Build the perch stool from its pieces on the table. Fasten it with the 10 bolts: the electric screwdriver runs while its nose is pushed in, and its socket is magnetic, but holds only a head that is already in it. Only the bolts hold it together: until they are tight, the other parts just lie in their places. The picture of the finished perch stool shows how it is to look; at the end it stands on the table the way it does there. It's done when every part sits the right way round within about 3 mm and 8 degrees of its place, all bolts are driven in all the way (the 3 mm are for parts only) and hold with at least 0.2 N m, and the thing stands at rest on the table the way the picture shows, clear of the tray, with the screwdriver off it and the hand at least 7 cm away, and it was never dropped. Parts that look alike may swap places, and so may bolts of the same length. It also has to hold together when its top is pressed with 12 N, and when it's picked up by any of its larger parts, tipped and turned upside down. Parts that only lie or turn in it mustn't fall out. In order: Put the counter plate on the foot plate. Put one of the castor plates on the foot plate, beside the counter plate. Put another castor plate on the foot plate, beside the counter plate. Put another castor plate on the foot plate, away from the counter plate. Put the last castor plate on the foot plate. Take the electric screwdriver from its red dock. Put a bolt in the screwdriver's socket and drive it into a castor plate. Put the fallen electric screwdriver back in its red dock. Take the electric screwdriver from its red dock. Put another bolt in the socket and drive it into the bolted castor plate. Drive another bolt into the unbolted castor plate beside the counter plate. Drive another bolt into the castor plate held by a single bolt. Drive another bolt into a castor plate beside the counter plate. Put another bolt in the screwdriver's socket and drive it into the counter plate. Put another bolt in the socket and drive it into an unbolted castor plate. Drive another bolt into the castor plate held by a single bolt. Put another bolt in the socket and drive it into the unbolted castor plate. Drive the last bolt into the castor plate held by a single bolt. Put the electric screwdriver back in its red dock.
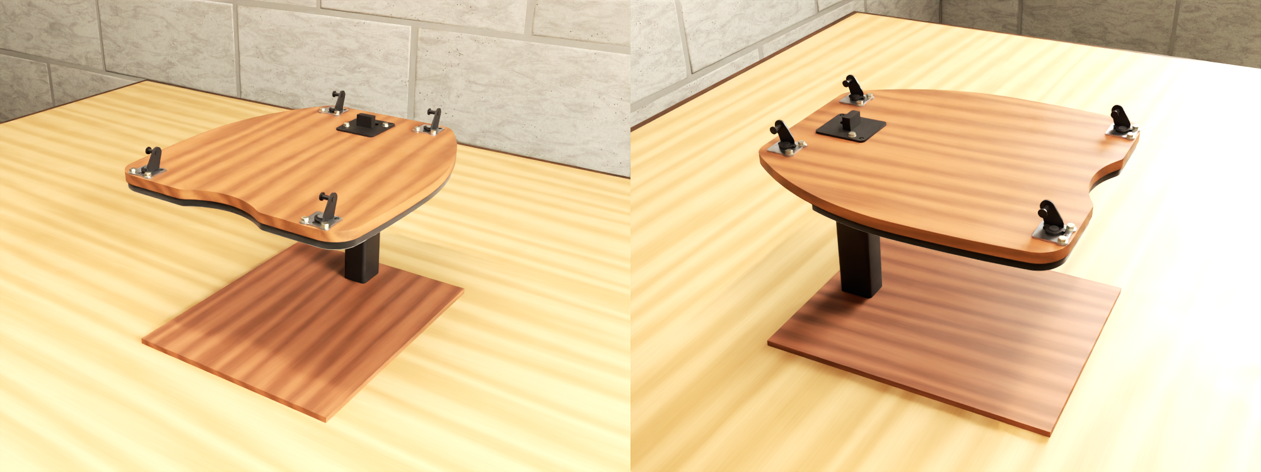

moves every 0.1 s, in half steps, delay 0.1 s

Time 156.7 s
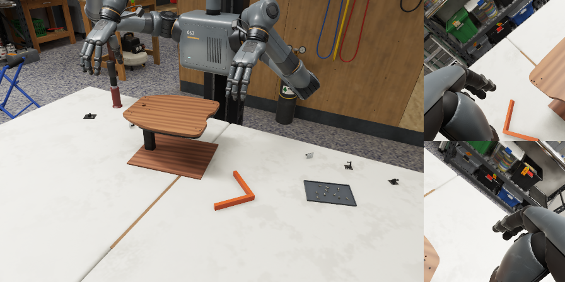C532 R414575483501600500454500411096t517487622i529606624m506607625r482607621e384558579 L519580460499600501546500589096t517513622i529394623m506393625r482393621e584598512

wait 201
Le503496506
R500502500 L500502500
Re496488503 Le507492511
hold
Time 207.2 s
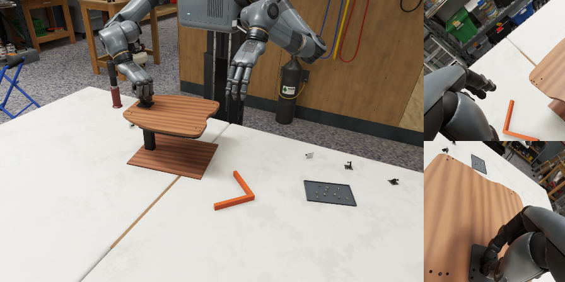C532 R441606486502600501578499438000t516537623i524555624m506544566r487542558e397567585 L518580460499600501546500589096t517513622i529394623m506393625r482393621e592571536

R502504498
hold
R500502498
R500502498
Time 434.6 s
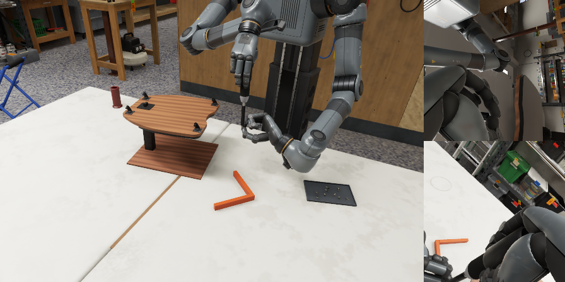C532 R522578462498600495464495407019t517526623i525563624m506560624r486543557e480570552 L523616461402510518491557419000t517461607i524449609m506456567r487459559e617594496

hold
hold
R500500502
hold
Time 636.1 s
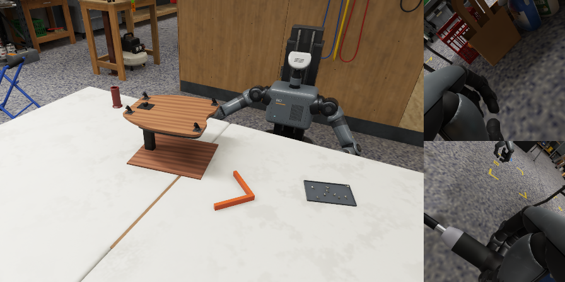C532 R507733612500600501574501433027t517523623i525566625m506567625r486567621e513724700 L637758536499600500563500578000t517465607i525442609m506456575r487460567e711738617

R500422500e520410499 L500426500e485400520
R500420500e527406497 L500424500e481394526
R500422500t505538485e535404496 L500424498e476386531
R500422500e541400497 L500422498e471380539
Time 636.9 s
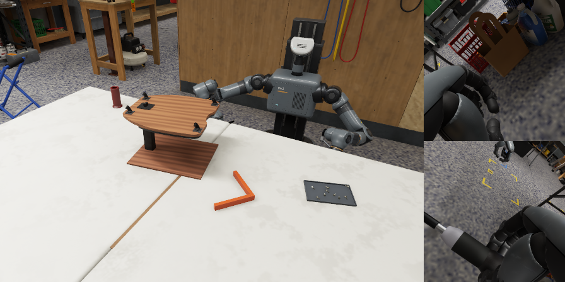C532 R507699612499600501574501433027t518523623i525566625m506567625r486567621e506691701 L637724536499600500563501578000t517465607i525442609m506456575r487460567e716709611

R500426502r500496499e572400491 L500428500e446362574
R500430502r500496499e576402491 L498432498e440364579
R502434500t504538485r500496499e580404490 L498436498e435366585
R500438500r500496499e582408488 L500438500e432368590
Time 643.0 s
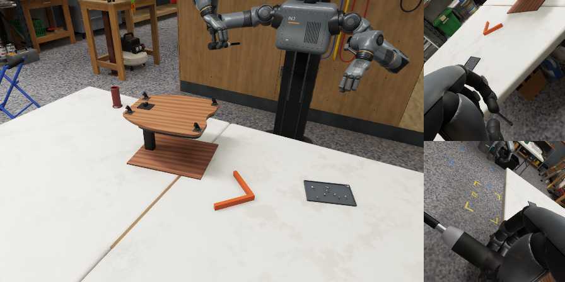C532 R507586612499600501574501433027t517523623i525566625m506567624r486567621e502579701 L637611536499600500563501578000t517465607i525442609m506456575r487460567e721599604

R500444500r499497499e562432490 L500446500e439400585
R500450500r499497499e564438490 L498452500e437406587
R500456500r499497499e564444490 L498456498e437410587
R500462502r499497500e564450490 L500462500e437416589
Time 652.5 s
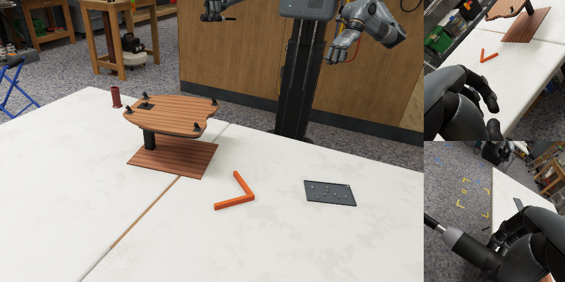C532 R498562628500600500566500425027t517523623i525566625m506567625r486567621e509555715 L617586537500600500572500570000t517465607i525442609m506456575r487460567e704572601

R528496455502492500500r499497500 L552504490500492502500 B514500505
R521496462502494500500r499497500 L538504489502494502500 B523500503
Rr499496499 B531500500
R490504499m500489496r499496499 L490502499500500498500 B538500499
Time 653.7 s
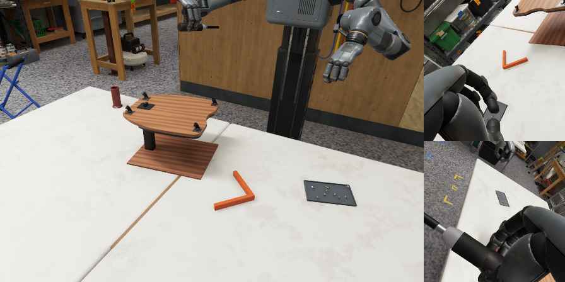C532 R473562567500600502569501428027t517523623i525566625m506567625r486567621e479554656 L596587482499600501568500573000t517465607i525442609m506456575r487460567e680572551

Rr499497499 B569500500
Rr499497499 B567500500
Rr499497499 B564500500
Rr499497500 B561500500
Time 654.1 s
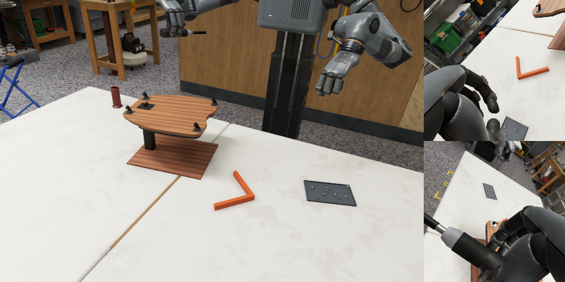C532 R459562541500600502569501428027t517523623i525566625m506567625r486567621e465554629 L582587455499600501568500573000t517465607i525442609m506456575r487460567e666572524

Rr499497500 L502498502 B555500500
Rr499497500 B550500499
Rr499496499 B545500499
Rr499496499 B538500500
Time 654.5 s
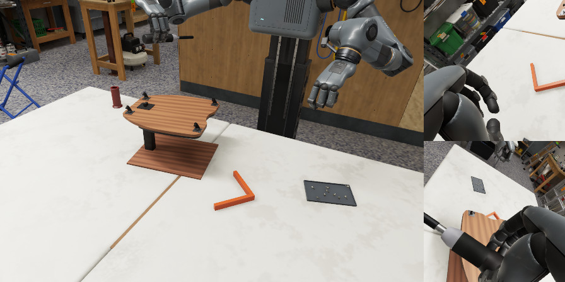C532 R448562521500600502569501428027t517523623i525566625m506567625r486567621e455554609 L572587435499600501569500573000t517465607i525442609m506456575r487460567e656572504

Rr499496499 B530500500
Rr499496499 B523500500
Rr499496499 B514500500
Rr499496499 B506500499
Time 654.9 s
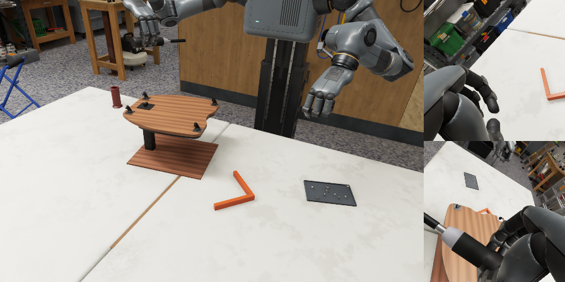C532 R443562511500600502569501428027t517523623i525566625m506567625r486567621e450554600 L567587426499600501569500573000t517465607i525442609m506456575r487460567e651572495

R501494510498502500500r499496499 L497496506 B501500491
R493496527498506500500r499496499 L477496507500506500500 B499500474
R478498550500510500500r499496499 L447498507500510500500 B500500455
R468500565500512500500r499497499 L424498511498512500500 B500500442
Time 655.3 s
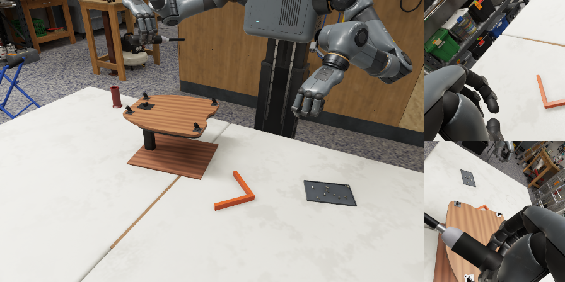C532 R438561526499600501560501420027t517523623i525566625m506567625r486567621e453555613 L551587428499600501576500565000t517465607i525442609m506456575r487460567e641572487

R472502559500512498500r499497499 L432498514498512500500 B500500441
R490500535r499497499 L466498512 B500500447
R508494497502498500500r499497499 L508500499500500500500 B500500461
R517492458502492502500r499497500 L544500483500494502500 B500500481
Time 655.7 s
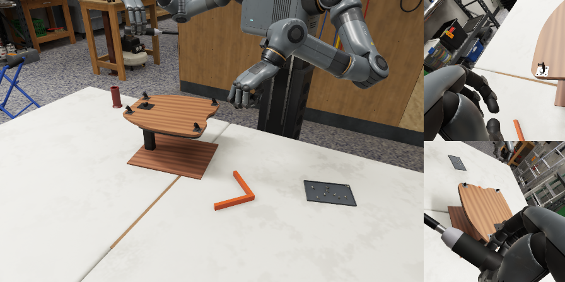C532 R428562557501600501543500410027t517523623i525566625m506567625r486567621e463556637 L518586437500600500588500547000t517465607i525442609m506456575r487460567e619572475

R519494432502488502500r499497500 L568502472502488502500
R515498429500488500500r499497500 L568504472502486500500
R510498451500492500500r499496499 L549502482500490500500
R504498482500496500500r499496499 L521498497
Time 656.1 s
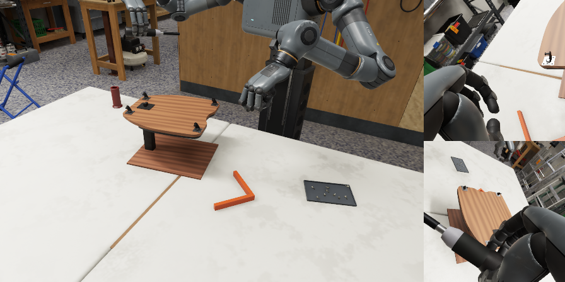C532 R431561544500600502549502413027t517523623i525566625m506567625r486567621e458554629 L530587432499600501584500554000t517465607i525442609m506456575r487460567e628572479

Rr499496499
Rr499496499 L498498504
Rr499496499
Rr499496499
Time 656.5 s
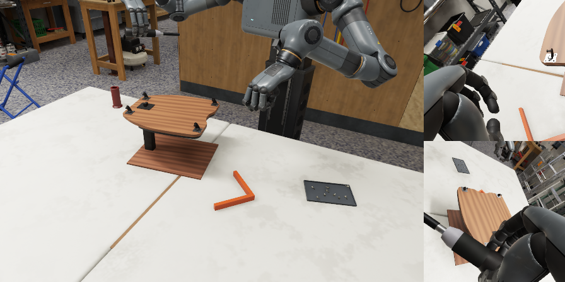C532 R431562545500600501550501413027t517523623i525566625m506567625r486566621e458554629 L530586432499600500584500554000t517465607i525442609m506456575r487460567e628572479

Rr499496499 L502500498
Rr499496499
Rr499497499
Rr499497499
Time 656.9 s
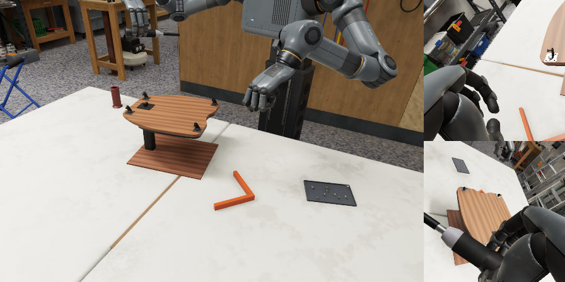C532 R431562545500600501550501413027t517523623i525566625m506567625r486566621e458554629 L530586432499600500584500554000t517465607i525442609m506456575r487460567e628572479

Rr499497499
Rr499497499
Rr499497499
Rr499497500
Rr498497500
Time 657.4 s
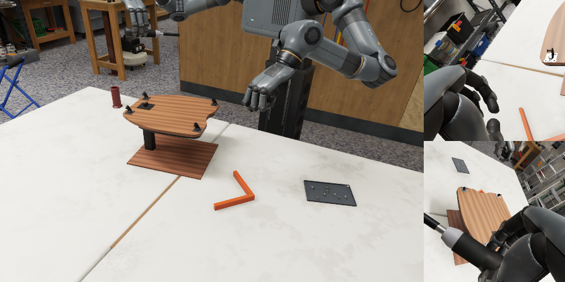C532 R431562544500600501550501413027t517523623i525566625m506567625r486567621e458554629 L530586432499600501584500554000t517465607i525442609m506456575r487460567e628572479

Rr498497500
Rr499496499
Rr499496499
Rr499496499
Rr499496499
Rr499496499
Rr499496499
Rr499496499
Rr499497499
Rr499497499
Rr499497499
Rr498497499
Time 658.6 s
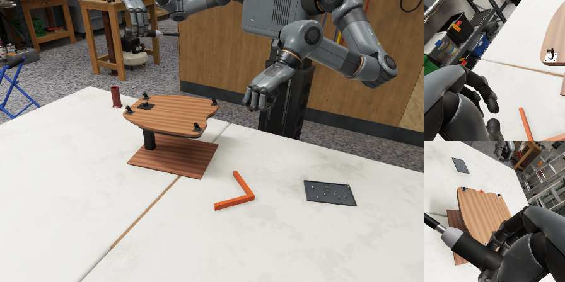C532 R431562544500600501550501413027t517523623i525566625m506567625r486567621e458554629 L530586432499600500584500554000t517465607i525442609m506456575r487460567e628572479

Rr498497499
Rr498497500
Rr498497500
Rr498497500
Rr499496499
Rt504538485r499496499
Rr499496499
Rr499496499
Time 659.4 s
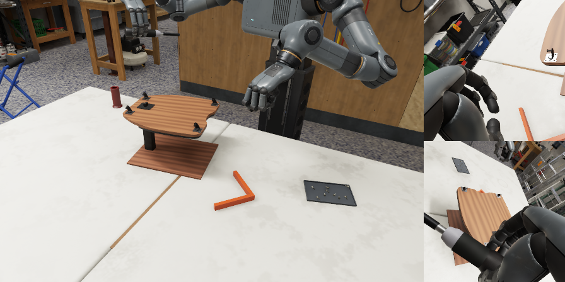C532 R431562544500600501550501413027t517523623i525566625m506567625r486567621e458554629 L530586432499600500584500554000t517465607i525442609m506456575r487460567e628572479

Rr499496499
Rr498496499
Rr498497499
Rr498497499
Rm500490497r498497499
Rr498497499
Rr498497499
Rr498497499
Rr498497500
Rr498497500
Rr498497500
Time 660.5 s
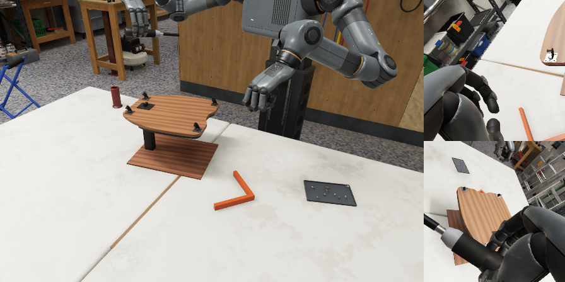C532 R431562544500600501550501413027t517523623i525566625m506567625r486567621e458554629 L530586432499600500584500554000t517465607i525442609m506456575r487460567e628572479

Rm500489496r498496499
Rr498496499
Rr498496499
Rr498496499
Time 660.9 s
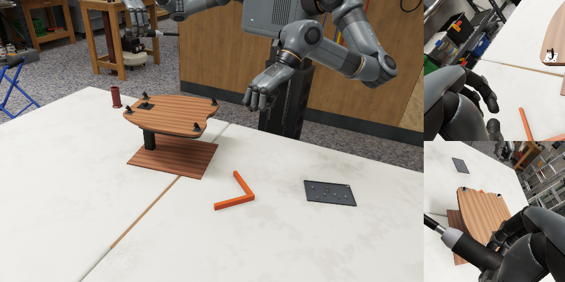C532 R431562544500600501550501413027t517523623i525566625m506567625r486567621e458554629 L530586432499600500584500554000t517465607i525442609m506456575r487460567e628572479

Rr498496499
Rr498496499
Rr498496499
Rr498497499
Rt505538485r498497499
Rr498497499
Rr498497499
Rr498497500
Rr498497500
Rr498497500
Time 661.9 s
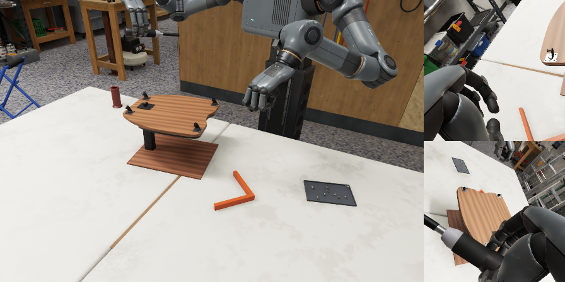C532 R431562544500600501550501413027t517523623i525566625m506567625r486567621e458554629 L530586432499600500584500554000t517465607i525442609m506456575r487460567e628572479

Rr498496499
Rr498496499
Rr498496499
Rr498497499
Rr498497499
Rr498497499
Rr498497499
Rr498497500
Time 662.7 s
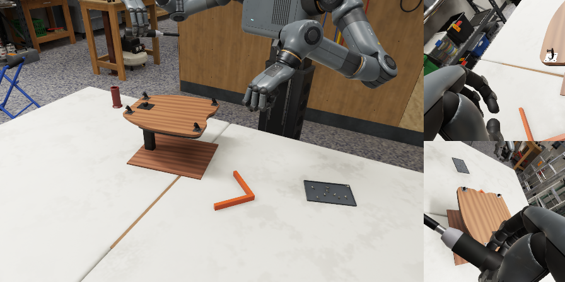C532 R431562544500600501550501413027t517523623i525566625m506567625r486567621e458554629 L530586432499600500584500554000t517465607i525442609m506456575r487460567e628572479

Rr498497500
Rr498497500
Rr498496499
Rr498496499
Rr498496499
Rr498496499
Rr498497499
Rr498497499
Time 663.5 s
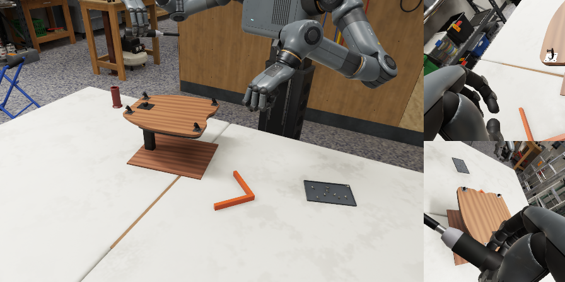C532 R431562544500600501550501413027t517523623i525566625m506567625r486567621e458554629 L530586432499600500584500554000t517465607i525442609m506456575r487460567e628572479

Rr498497499
Rr498497499
Rr498497500
Rr498497500
Rr498497500
Rr498496499
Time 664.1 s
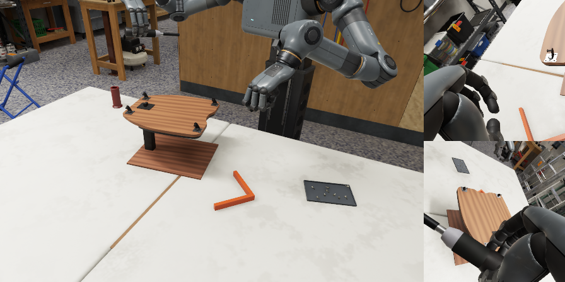C532 R431562544500600501550501413027t517523623i525566625m506567625r486567621e458554629 L530586432499600500584500554000t517465607i525442609m506456575r487460567e628572479

Rr498496499
Rr498496499
Rr498496499
Rr498496499
Rr498496499
Rr498497499
Rr498497499
Rr498497499
Rr498497499
Ri499479492r498497500
Rr498497500
Rr498497500
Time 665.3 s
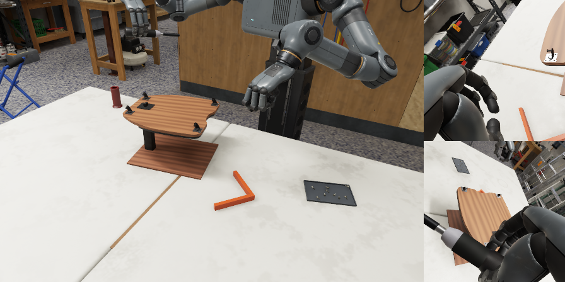C532 R431562544500600501550501413027t517523623i525566625m506567625r486567621e458554629 L530586432499600500584500554000t517465607i525442609m506456575r487460567e628572479

Rr498496499
Rr498496499
Rr498496499
Rr498496499
Rr498496499
Rr498496499
Rr498497499
Rr498497499
Rr498497499
Ri499479492r498497499
Ri499479492r498497499
Ri499479492r498497500
Ri499479492r498497500
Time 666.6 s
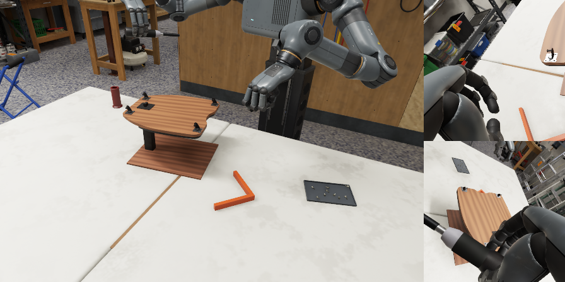C532 R431562544500600501550501413027t517523623i525566625m506567625r486567621e458554629 L530586432499600500584500554000t517465607i525442609m506456575r487460567e628572479

Ri499479492r498497500
Ri499479492r498496499
Ri499479492r498496499
Ri499479492r498496499
Ri499479492r498497499
Ri499479492r498497499
Ri499479492r498497499
Ri499479492r498497499
Ri499479492r498497499
Ri499479492r498497500
Ri499479492r498497500
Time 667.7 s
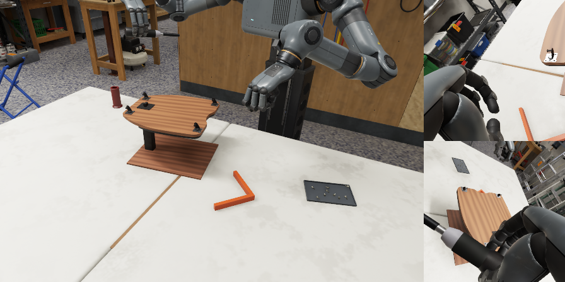C532 R431562544500600501550501413027t517523623i525566625m506567625r486567621e458554629 L530586432499600500584500554000t517465607i525442609m506456575r487460567e628572479

Ri499479492r498497500
Ri499479492r498496499
Ri499479492r498496499
Ri499479492r498496499
Ri499479492r498496499
Ri499479492r498496499
Ri499479492r498497499
Ri499479492r498497499
Ri499479492r498497499
Ri499479492r498497499
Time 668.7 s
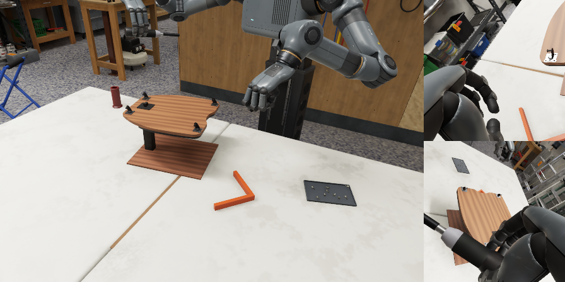C532 R431562544500600501550501413027t517523623i525566625m506567625r486567621e458554629 L530586432499600500584500554000t517465607i525442609m506456575r487460567e628572479

Ri499479492r498497499
Ri499479492r498497500
Ri499479492r498497500
Ri499479492r498497500
Ri499479492r498496499
Ri499479492r498496499
Ri499479492r498496499
Ri499479492r498496499
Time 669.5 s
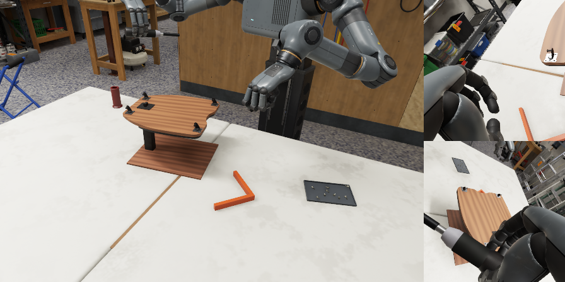C532 R431562544500600501550501413027t517523623i525566625m506567625r486567621e458554629 L530586432499600500584500554000t517465607i525442609m506456575r487460567e628572479

Ri499479492r498496499
Ri499479492r498496499
Ri499479492r498497499
Ri499479492r498497499
Ri499479492r498497499
Ri499479492r498497499
Ri499479492m500490497r498497499
Ri499479492r498497499
Ri499479492r498497500
Ri499479492r498497500
Ri499479492r498497500
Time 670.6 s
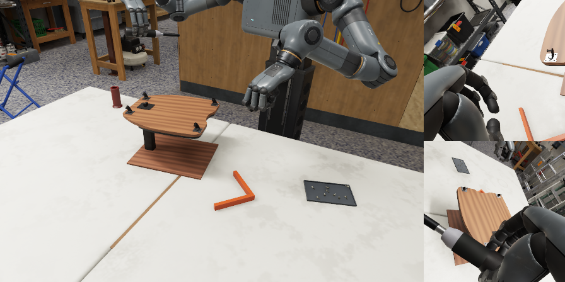C532 R431562544500600501550501413027t517523623i525567625m506567625r486567621e458554629 L530586432499600500584500554000t517465607i525442609m506456575r487460567e628572479

Ri499479492r498496499
Rr498496499
Rr498496499
Rr498496499
Rr498496499
Rr498496499
Rr498496499
Rr498496499
Rr498496499
Rr498496499
Rr498496499
Rr498496499
Rr498496499
Rr498496499
Rr498496499
Rr498496499
Rr498496499
Rr498496499
Rm500489496r498496499
Rr498496499
Rr498496499
Ri499479492r498497499
Ri499479492r498497499
Ri499479492r498497499
Ri499479492r498497499
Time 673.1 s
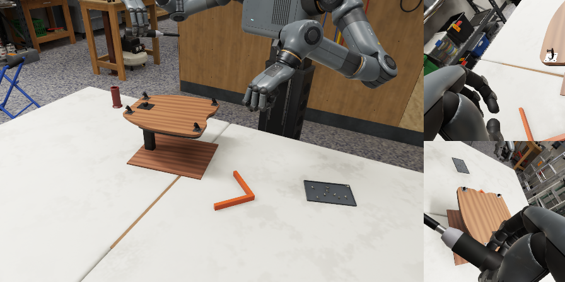C532 R431562544500600501550501413027t517523623i525567625m506567625r486567621e458554629 L530586432499600500584500554000t517465607i525442609m506456575r487460567e628572479

Ri499479492r498497499
Ri499479492r498497499
Ri499479492r498497500
Ri499479492r498498500
Ri499479492r498497500
Ri499479492r498496499
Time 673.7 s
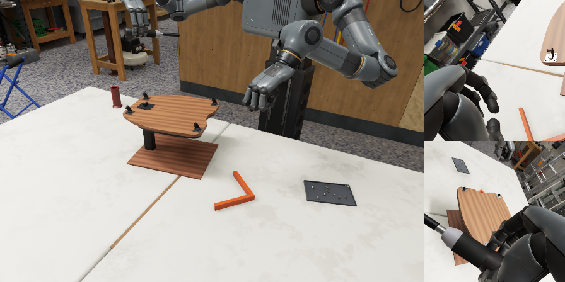C532 R431562544500600501550501413027t517523623i525567625m506567625r486567621e458554629 L530586432499600500584500554000t517465607i525442609m506456575r487460567e628572479

Ri499479492r498496499
Ri499479492r498496499
Ri499479492r498497499
Ri499479492r498497499
Ri499479492r498497499
Ri499479492r498497499
Ri499479492r498497499
Ri499479492r498497500
Ri499479492r498498500
Ri499479492r498497500
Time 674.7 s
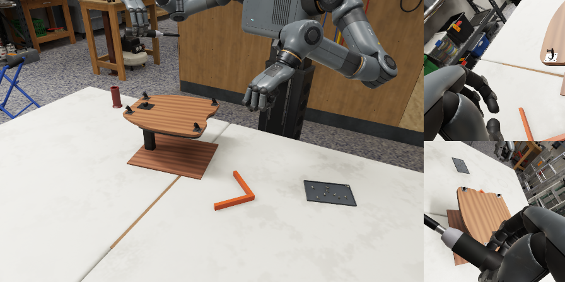C532 R431562544500600501550501413027t517523623i525567625m506567625r486567621e458554629 L530586432499600500584500554000t517465607i525442609m506456575r487460567e628572479

Ri499479492r498496499
Ri499479492r498496499
Ri499479492r498496499
Ri499479492r498497499
Ri499479492r498497499
Ri499479492r498497499
Ri499479492r498497499
Ri499479492r498497499
Ri499479492r498497500
Ri499479492r498497500
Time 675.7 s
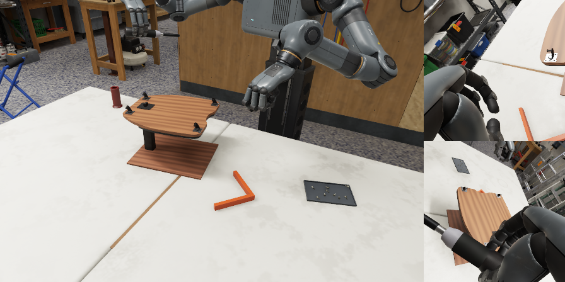C532 R431562544500600501550501413027t517523623i525567625m506567625r486567621e458554629 L530586432499600500584500554000t517465607i525442609m506456575r487460567e628572479

Ri499479492r498497500
Ri499479492r498496499
Ri499479492r498496499
Ri499479492r498496499
Ri499479492r498496499
Ri499479492r498496499
Ri499479492r498496499
Ri499479492r498497499
Ri499479492r498497499
Ri499479492r498497499
Ri499479492r498497499
Ri499479492r498497499
Ri499479492r498497499
